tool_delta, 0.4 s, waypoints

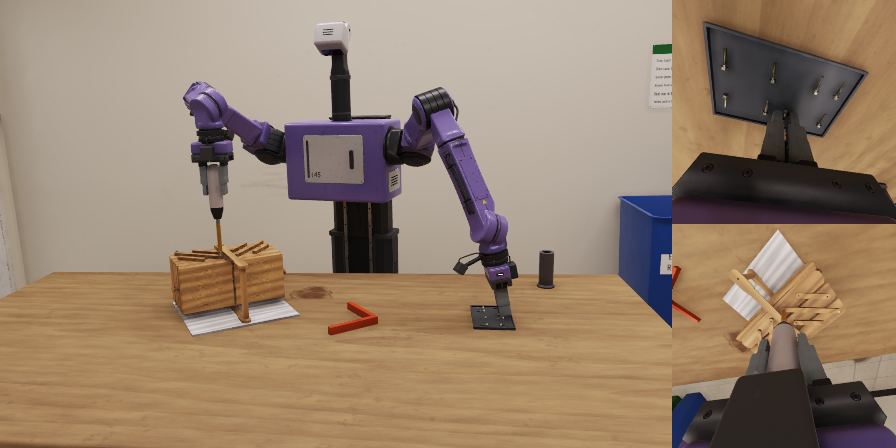R -316 241 1551, 0 100 0, -99 0 15, 35. L 392 546 1432, 19 98 -2, 8 0 100, 8. Base. Camera 1324, -1 21 98, 100 4 0

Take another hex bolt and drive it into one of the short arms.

R500500500500500500466 L500500502500500500503 B500500500
